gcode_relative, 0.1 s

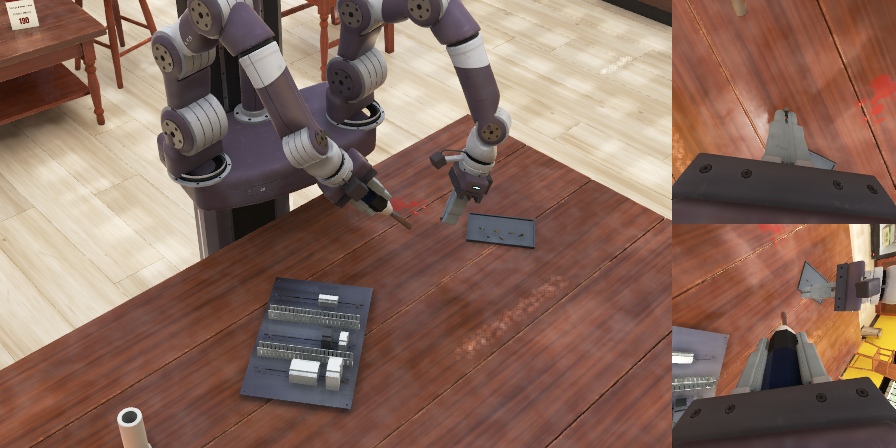R 356 42 216, 6 64 -76, 11 76 65, 33. L 354 237 91, -7 -32 -95, -90 43 -8, 2. Base. Camera 1397 -709 1218, -65 41 -64, 53 85 1

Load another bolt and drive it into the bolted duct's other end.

T1 G91 G1 X-6.9 Y9.4 Z-0.4 A1.2 B-0.3 C-2.4 S0.4
T2 G91 G1 X0.1 Y-7.5 Z2.6 A-0.9 B1.5 C3.2 S0.0
